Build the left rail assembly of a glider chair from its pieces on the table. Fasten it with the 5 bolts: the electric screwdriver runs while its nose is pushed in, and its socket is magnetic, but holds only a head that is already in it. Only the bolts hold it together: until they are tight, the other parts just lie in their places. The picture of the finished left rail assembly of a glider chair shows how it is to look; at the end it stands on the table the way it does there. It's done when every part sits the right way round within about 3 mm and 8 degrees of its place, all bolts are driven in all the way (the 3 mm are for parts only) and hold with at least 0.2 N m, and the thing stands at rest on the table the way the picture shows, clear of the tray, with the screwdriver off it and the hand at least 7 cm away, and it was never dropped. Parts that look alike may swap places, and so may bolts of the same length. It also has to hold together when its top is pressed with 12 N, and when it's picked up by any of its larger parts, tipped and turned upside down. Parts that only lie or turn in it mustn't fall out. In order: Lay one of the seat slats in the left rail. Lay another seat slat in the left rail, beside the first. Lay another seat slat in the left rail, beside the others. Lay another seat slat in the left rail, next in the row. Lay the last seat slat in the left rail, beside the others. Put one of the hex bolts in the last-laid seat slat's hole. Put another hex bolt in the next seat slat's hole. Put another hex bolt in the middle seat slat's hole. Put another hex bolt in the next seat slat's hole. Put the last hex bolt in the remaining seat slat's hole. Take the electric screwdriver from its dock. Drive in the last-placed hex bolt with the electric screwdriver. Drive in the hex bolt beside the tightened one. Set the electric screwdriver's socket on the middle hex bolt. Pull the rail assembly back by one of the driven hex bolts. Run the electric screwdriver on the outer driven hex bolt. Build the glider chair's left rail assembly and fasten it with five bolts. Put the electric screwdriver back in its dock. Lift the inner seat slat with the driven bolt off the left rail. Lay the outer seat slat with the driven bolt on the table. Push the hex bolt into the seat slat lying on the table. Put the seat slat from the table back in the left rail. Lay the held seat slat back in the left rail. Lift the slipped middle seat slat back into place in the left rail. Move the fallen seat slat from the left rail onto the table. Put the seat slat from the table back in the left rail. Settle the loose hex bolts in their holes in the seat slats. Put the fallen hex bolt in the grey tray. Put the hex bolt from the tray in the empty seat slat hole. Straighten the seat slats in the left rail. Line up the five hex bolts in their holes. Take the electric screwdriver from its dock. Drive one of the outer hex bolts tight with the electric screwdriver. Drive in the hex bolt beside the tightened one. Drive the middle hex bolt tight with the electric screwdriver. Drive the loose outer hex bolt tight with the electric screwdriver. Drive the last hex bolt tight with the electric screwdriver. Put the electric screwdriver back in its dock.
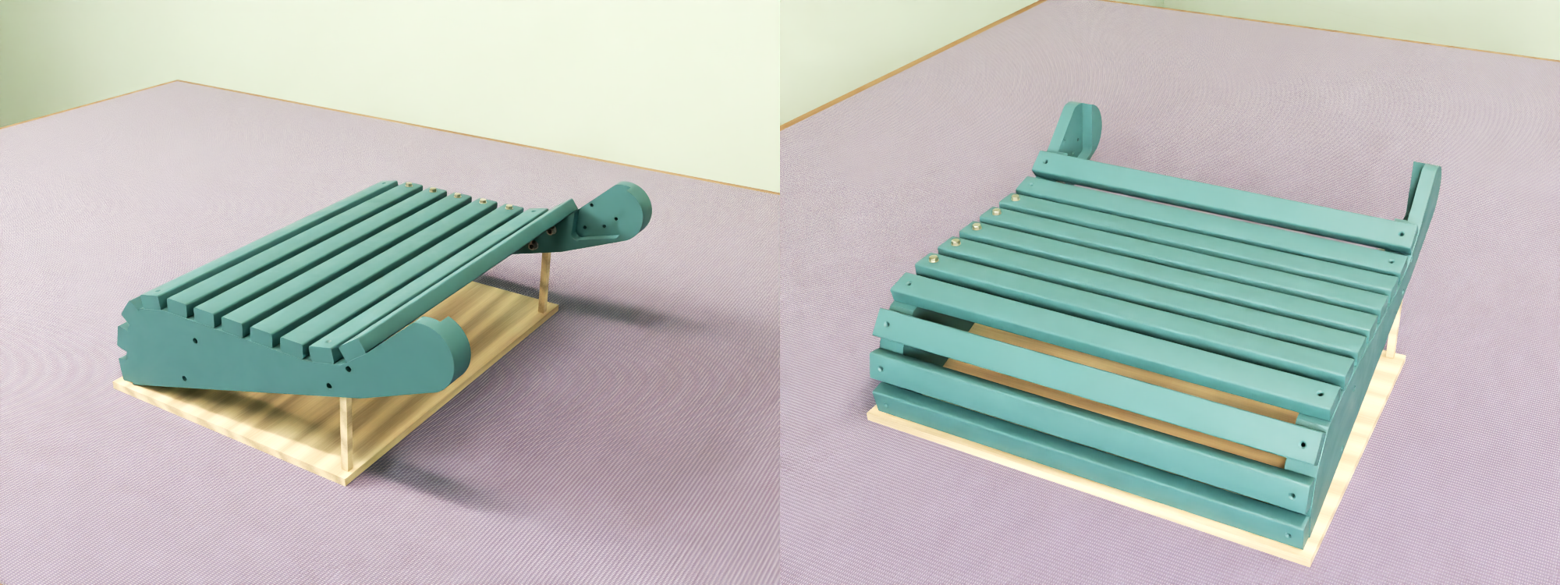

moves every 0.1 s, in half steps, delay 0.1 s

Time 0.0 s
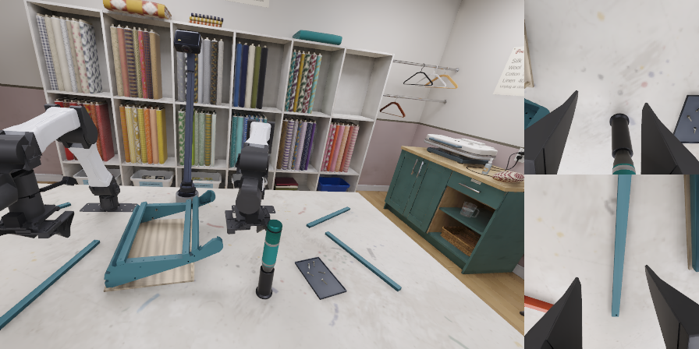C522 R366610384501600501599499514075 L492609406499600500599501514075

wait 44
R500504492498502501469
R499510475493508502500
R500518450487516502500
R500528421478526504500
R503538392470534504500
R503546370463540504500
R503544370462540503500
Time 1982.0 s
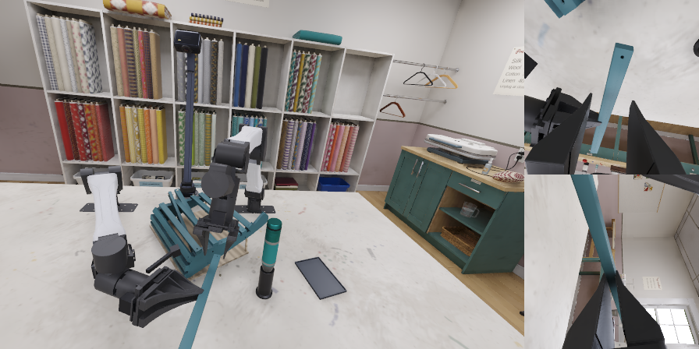C522 R474605347596502473507402518010 L475603371489589456599508490044

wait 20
L502492499496498499500
L502518492501498498500
L501540488503500497500
L503554482
L502566478
L503574476506502495500
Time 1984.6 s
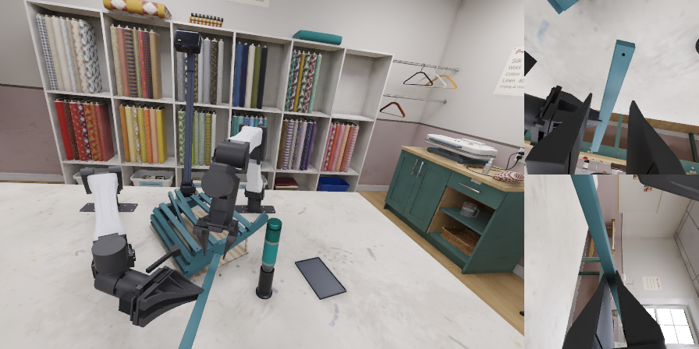C522 R474605347596501473507402518010 L475604370489588455599508490044

L502572478
L501558482
L502544486
hold
hold
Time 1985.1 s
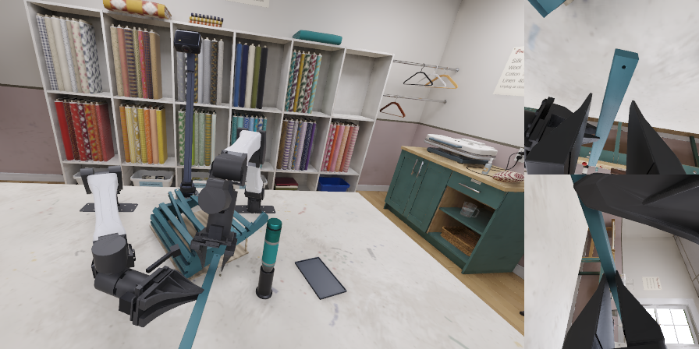C522 R474605347596501473507402518010 L475611367489589456599507490044

L504526495501500496500
hold
hold
L505524497503500497460
L505522497503500497460
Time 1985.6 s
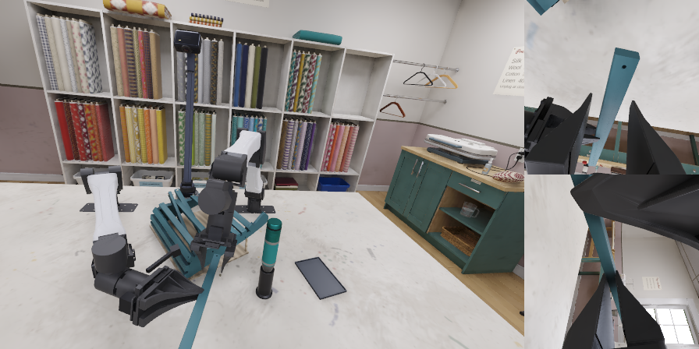C522 R474605347596501473507402518010 L475611367489589456599507490044

L505522497503500497460
hold
hold
hold
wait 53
L503520497503500497515
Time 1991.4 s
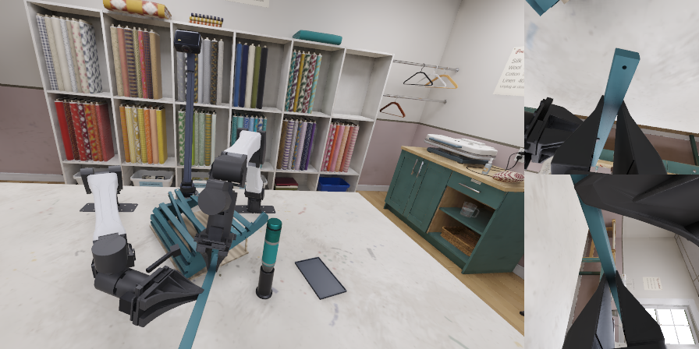C522 R474605347596502473507402518010 L475612367489589456599507490018

L502510499501500498508
L501500498500500500500
L500496500
L500494500498500499500
L500484500496500501500
L501470498494500500500
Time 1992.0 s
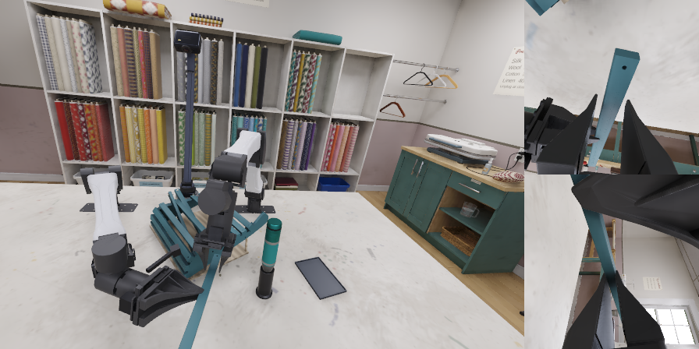C522 R474605347596502473507402518010 L475611367489589456599507490033

L501464498491500502500
L501462498
L501462498
hold
hold
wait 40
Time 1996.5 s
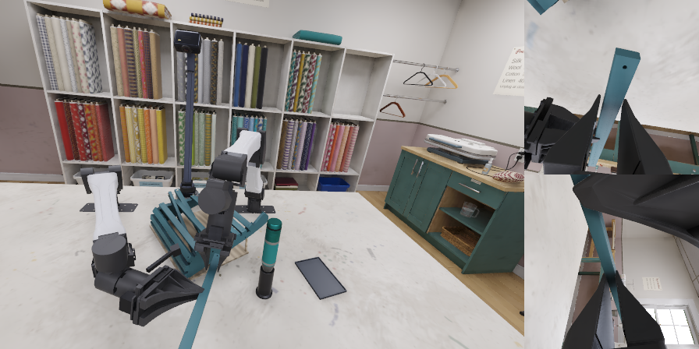C522 R474605347596502473507402518010 L475611367489589455599507490026

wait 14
L500464500
hold
L500462500491500502500
L500458500
hold
hold
hold
hold
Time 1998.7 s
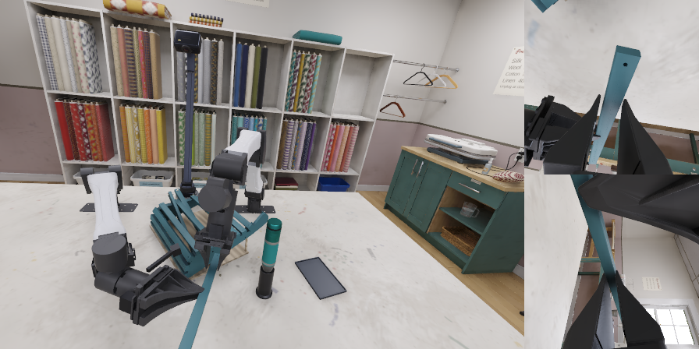C522 R474604347596502473507402518010 L475610367489588455599507490026

hold
hold
hold
hold
hold
hold
hold
hold
hold
hold
hold
hold
hold
hold
hold
hold
hold
hold
hold
L500466500491500502474
L500476500494500500500
L500488500498500501500
L500494500498500499500
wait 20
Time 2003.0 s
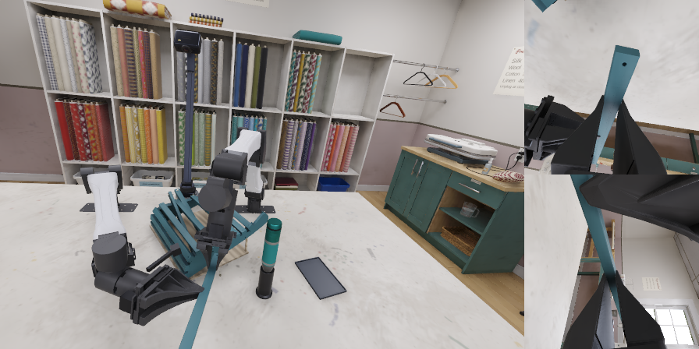C522 R474604347596502473507402518010 L475610367489588454599507490018

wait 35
R503440509492496493520 L499492498
R505446510493496496500 L500488494496500501500
R502452509 L498486493
R493458508491498495500
R477462508
R455464510489500495500
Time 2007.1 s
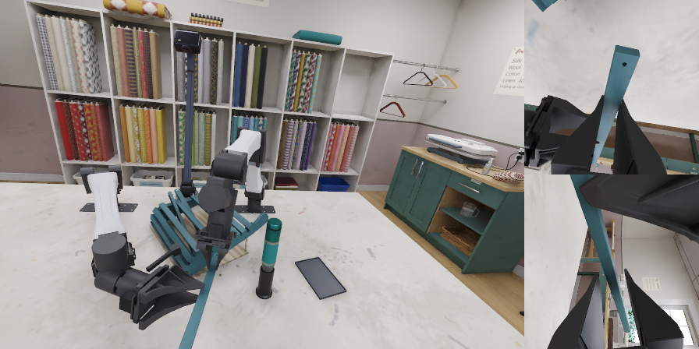C522 R474604347596502473507402518030 L475610367489588454599507490018

R435470514494500498500
R420476516499502504500
R412478508505508512486
R418474497509514519500
R435472502513516527500
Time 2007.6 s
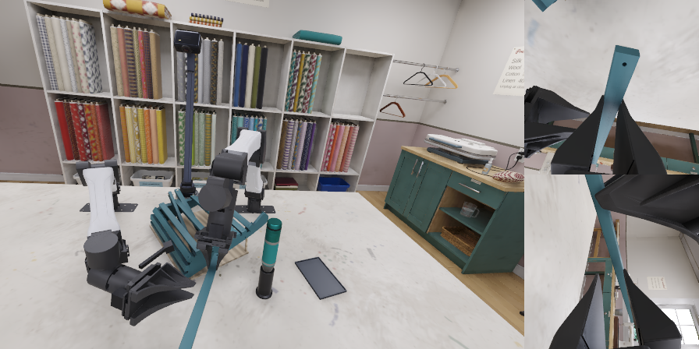C522 R466607349596505472510402514017 L475610367489588454599507490018

R458478517517514534500
R472490538523512542500
R477502556528508548500
R479512577530506553500
R483516599534500556500
